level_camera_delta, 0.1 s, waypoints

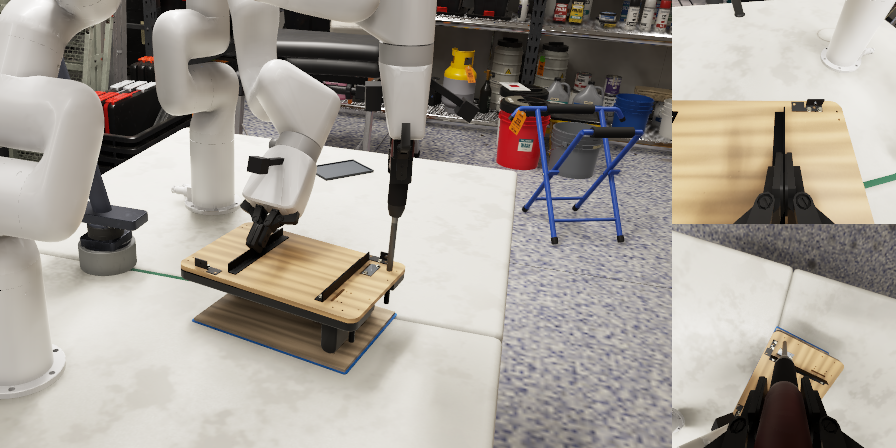R 113 334 992, 4 100 0, 1 0 -100, 33. L -99 484 1031, -33 70 -63, -89 -1 45, 1. Camera 610, 2 40 91, 100 -5 0

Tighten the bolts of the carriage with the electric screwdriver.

R499502500500501500467 L501503501501500500499
